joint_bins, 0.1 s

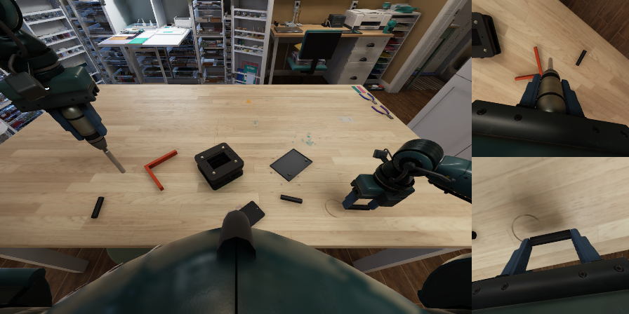R joints 14 78 -28 122 -107 84 39, 333 -366 812, 0 0 -100, -4 -100 0, 66. L joints 103 68 -81 112 -77 107 -114, 392 319 1038, 0 -1 -100, -34 94 0, 33. Torso joints 345. Base. Head 0 48. Camera 108 0 1272, 67 0 -74, 0 -100 0

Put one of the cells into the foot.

139 117 125 130 125 141 109 130 128 128 128 128 128 128 128 0 128 128 128 128 128 128
